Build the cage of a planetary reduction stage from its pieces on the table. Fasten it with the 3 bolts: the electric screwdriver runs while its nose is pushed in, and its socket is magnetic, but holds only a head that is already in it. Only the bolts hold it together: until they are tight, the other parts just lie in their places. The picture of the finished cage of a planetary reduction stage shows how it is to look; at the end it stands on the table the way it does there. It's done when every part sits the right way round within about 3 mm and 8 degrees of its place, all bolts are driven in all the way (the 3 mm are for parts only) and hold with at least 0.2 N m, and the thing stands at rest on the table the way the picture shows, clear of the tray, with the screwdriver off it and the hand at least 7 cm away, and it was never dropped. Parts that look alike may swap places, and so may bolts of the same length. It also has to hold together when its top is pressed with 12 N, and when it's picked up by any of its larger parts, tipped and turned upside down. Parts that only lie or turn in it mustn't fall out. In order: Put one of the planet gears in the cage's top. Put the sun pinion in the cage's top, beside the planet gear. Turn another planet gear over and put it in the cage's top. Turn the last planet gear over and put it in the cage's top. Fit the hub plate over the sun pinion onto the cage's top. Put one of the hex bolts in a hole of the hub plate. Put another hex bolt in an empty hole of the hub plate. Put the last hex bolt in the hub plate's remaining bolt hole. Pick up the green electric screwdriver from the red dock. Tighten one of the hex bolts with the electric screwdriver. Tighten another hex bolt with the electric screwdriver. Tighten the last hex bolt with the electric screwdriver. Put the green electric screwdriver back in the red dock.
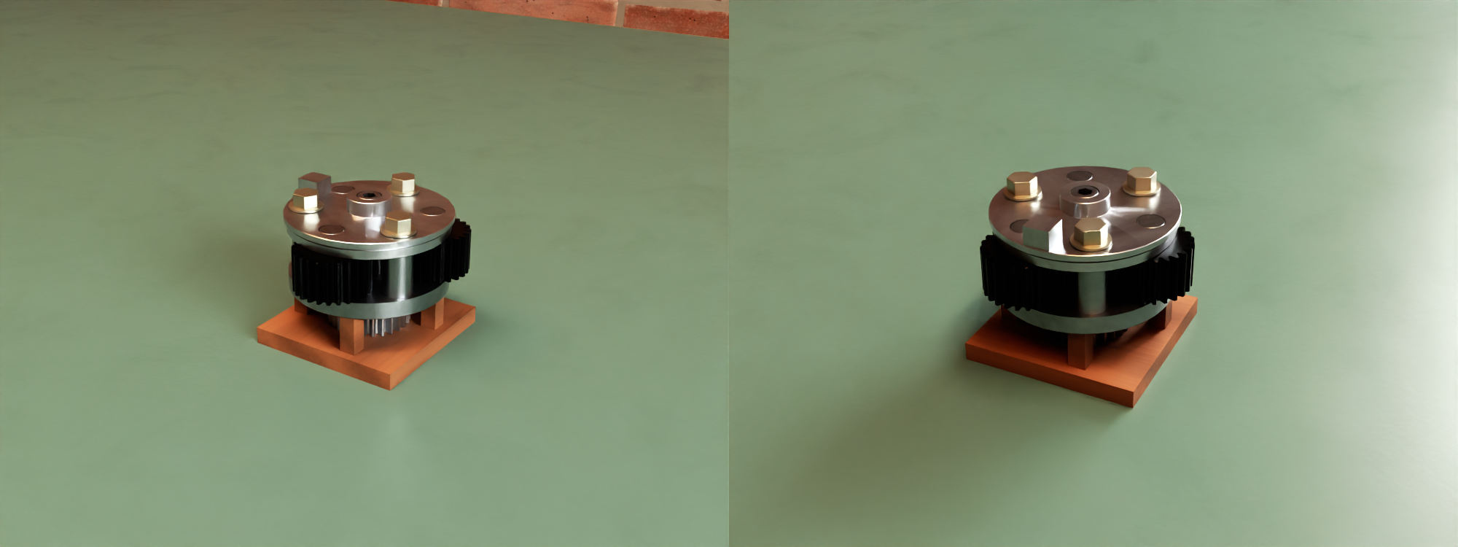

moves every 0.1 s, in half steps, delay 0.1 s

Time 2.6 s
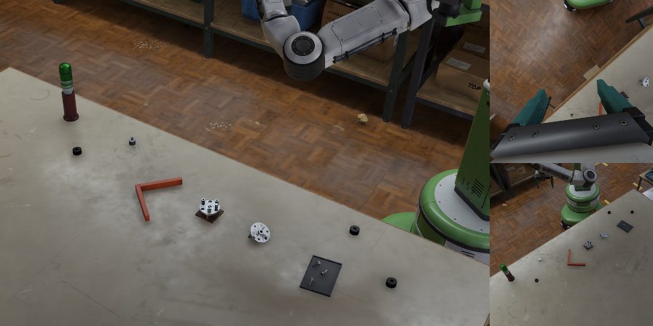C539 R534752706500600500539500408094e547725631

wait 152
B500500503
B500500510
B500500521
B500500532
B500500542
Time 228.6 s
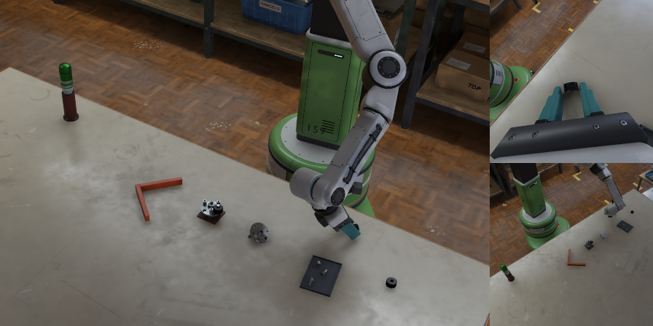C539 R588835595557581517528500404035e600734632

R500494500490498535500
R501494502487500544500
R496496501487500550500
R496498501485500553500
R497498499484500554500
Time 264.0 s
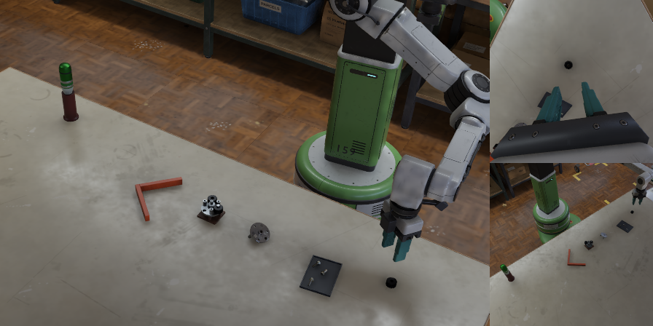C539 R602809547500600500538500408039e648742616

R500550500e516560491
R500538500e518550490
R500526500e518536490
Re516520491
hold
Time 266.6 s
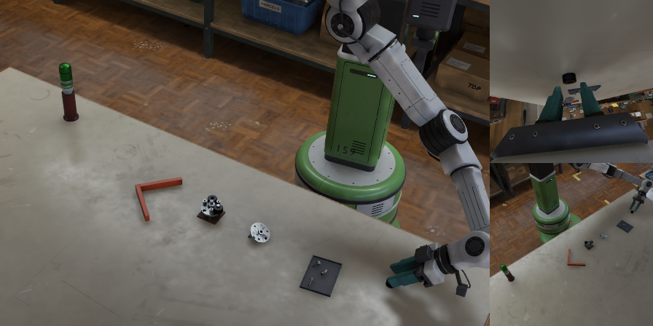C539 R606832551426562526466500406034e635768612

R500516500
R500510500
hold
R500502500
hold
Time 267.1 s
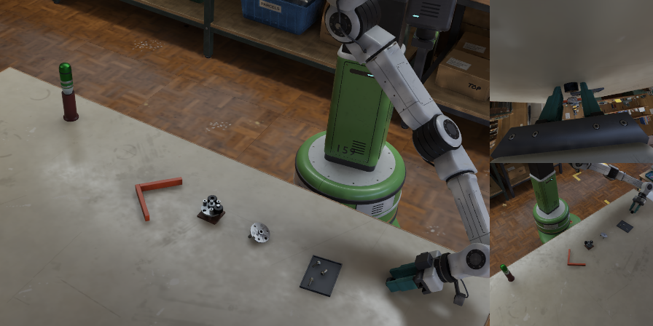C539 R606834551426562527466500406034e633768610

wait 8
R500498500500500500465
hold
hold
R500500500
hold
hold
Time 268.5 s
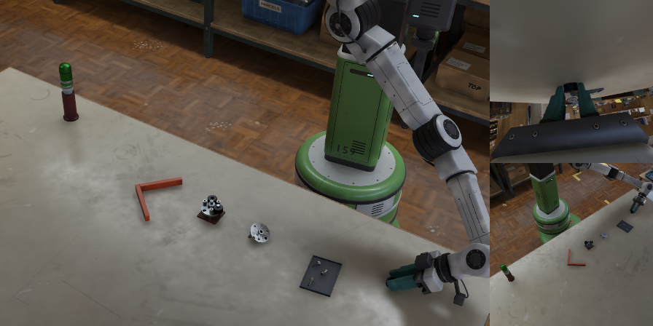C539 R606834551426562527466500406025e633768610

hold
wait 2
R500496500499500496500
R498492501497500490500
R498490501491500480500
R498490501487500466500e547488542
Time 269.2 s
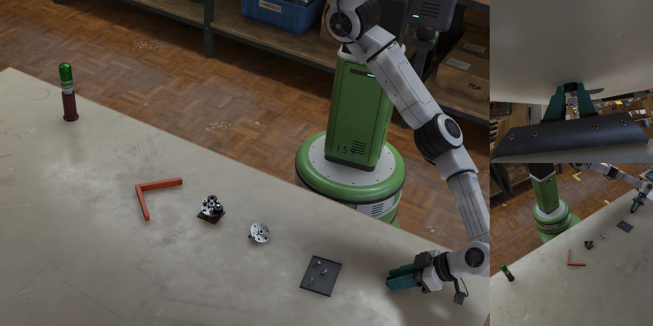C539 R606833551429566526466500406025e637768614

R499494503484500457500
R499496503482500451500
R498498501479502448500e538470521
R499496498479502448500
R500496500481500447500
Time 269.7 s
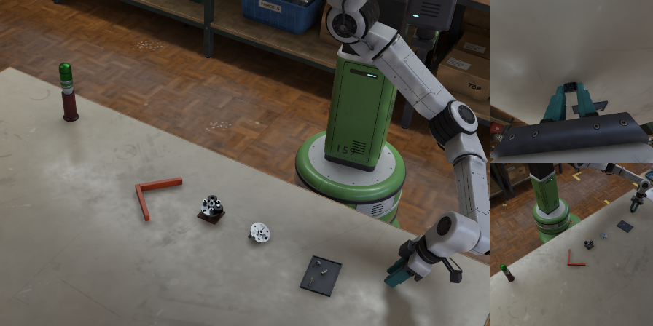C539 R605832551463592513465500406025e648761622

R498498501481500447500
R498500501481500447500
R498500501481500447500e496460461
R500502500480500445500
R502502499480500445500
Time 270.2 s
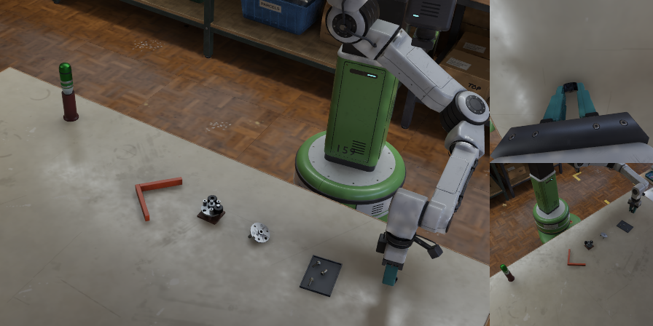C539 R605832551510599496465500406025e648752614

R500504500481500447500
R500504500482500449500
R500504500484500455500
R502502499487500464500
R502502499491500478500
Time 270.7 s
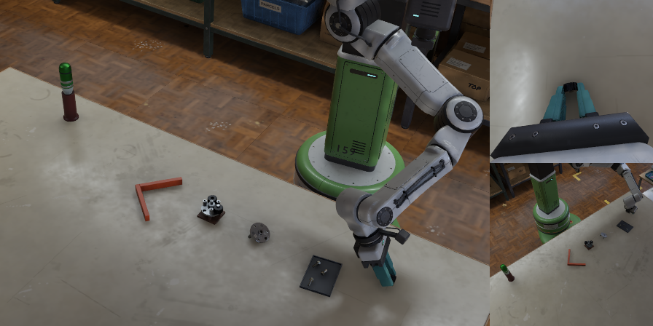C539 R605834551551584481465500406025e638750602

R501502502496500489500
R501502502
R500500500
hold
hold
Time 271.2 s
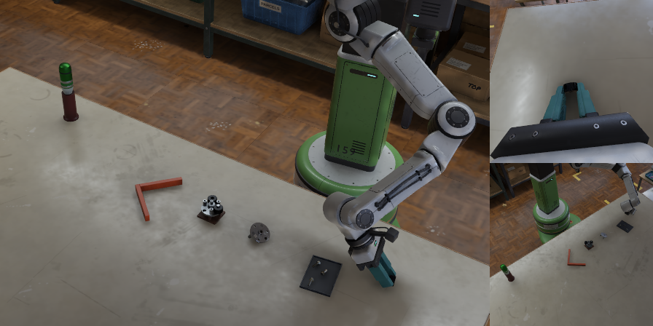C539 R605834551557579479465500406025e636751601

hold
R500500500
R500504500
R500506500
R500506500
R500500500
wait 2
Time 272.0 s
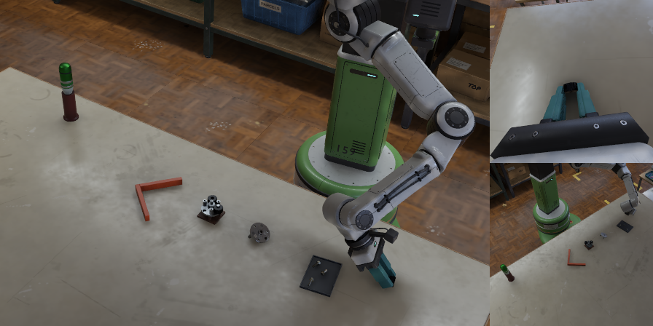C539 R605835551558579479465500406025e636751601

hold
hold
hold
R500500500500500500515
R500500500500500500510
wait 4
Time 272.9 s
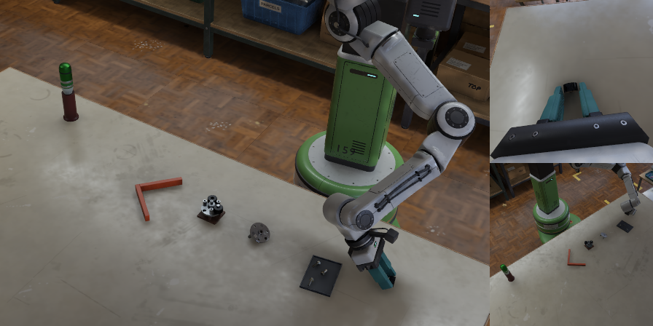C539 R605835551557579479465500406035e636751601

hold
hold
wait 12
R501498502501500502500
R501496502502500508500
R500496500505500515500
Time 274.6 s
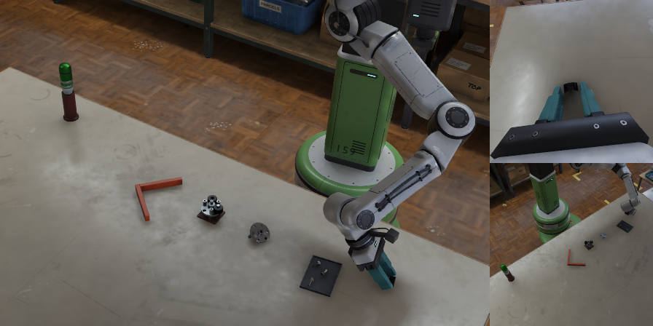C539 R606835551556580479465500406035e637751601

R498494501511500528500
R499494503515500539500
R499496503517500547500
R496498501518500551500
R496496501518500551500
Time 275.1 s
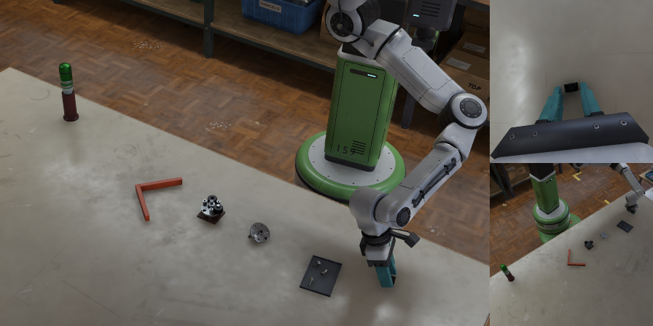C539 R605834551525596491465500406035e647751612

R498496501519500553500
R498496501519500553500
R498498501519500553500
R496498501518500551500
R498498501518500551500
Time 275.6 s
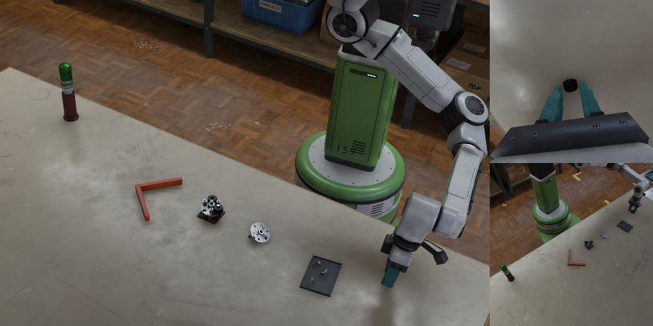C539 R604833551474596509465500406035e649759621

R498498501518500551500
R499498503518500551500
R499498503517500547500
R501500502516500543500
R500500500513500536500
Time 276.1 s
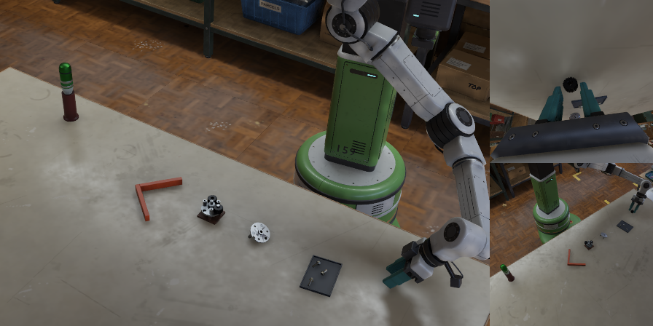C539 R604832552440577522465500406035e642767619

R500500500511500528500
R500500500508500518500
R500500500506500511500
R500500500502500506500
hold
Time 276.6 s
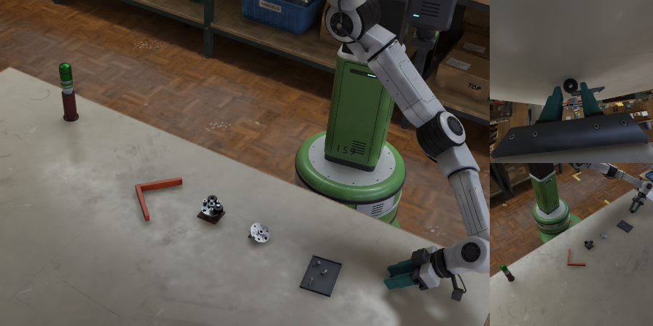C539 R605833551428564526466500406035e636768613

hold
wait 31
R500500500
R502502499500500500465
hold
hold
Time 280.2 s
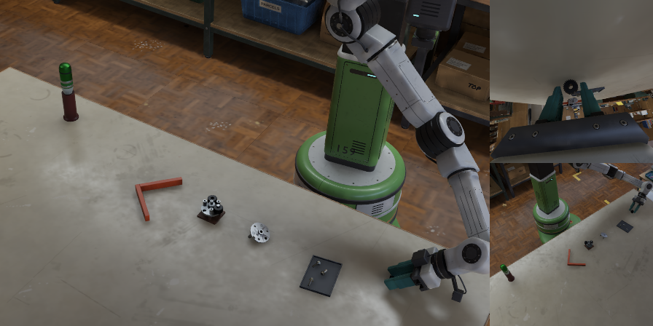C539 R605833551428565526465500406035e636768613

hold
hold
hold
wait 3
R500494500
R500486500
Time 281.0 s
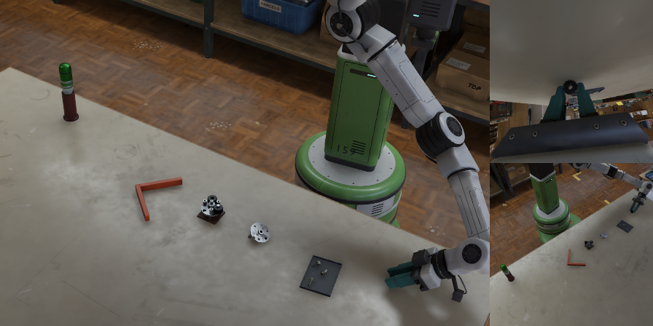C539 R605833551428565526465500406025e636768613

R500478500498500492500e523488514
R500472500495500485500
R500472500490500474500
R498476501487500464500
R500478500484500457500
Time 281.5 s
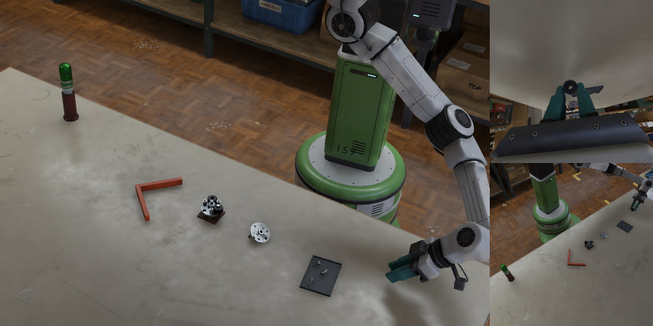C539 R605827551441578522465500406025e644764619

R500480500483500453500e540460519
R500482500480500450500
R501482502480500450500
R501484502483500453500
R499486498484500457500
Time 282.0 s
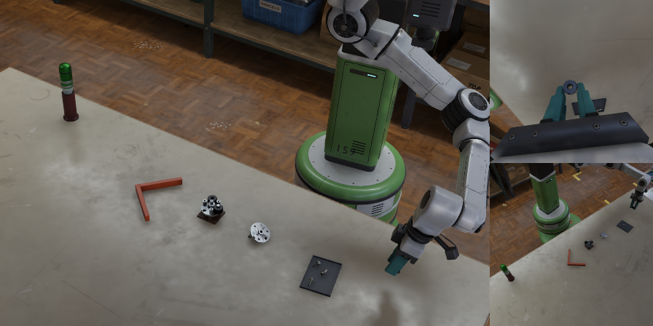C539 R605822551481598506466499406025e652753621

R499488498487500466500
R500490500492500475500
R500494500496500487500
hold
hold
